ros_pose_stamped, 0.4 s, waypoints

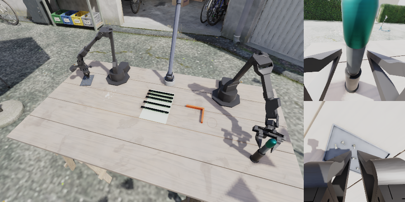R 149 -717 798, 0 0 -100, 67 74 0, 11. L 537 625 894, 95 -20 -26, -20 -98 1, 49. Camera 1066 196 1683, -64 -22 -73, -29 96 -3
right_pose: {position: {x: 0.1495, y: -0.7171, z: 0.7985}, orientation: {x: -0.360, y: -0.933, z: 0.001, w: 0.002}}
right_gripper: {position: 0.0108}
left_pose: {position: {x: 0.5371, y: 0.6249, z: 0.8937}, orientation: {x: 0.789, y: -0.078, z: 0.606, w: 0.066}}
left_gripper: {position: 0.0493}

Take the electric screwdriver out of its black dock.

right_pose: {position: {x: 0.1493, y: -0.7168, z: 0.7982}, orientation: {x: -0.359, y: -0.934, z: 0.001, w: 0.001}}
left_pose: {position: {x: 0.5374, y: 0.6247, z: 0.8936}, orientation: {x: 0.788, y: -0.082, z: 0.606, w: 0.066}}
left_gripper: {position: 0.0190}
